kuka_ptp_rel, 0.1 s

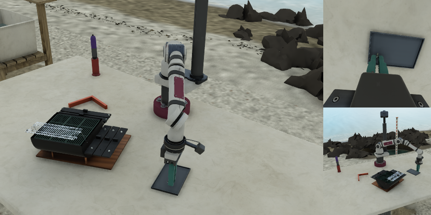R joints -39 66 53 -23 74 89, 423 334 36, 0 -4 -100, -94 -35 2, 6. Camera 1178 902 839, -68 -55 -49, -64 77 1

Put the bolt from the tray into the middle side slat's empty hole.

PTP_REL {A1 -0.37, A2 -0.15, A3 -0.53, A4 -4.11, A5 2.73, A6 -6.37}
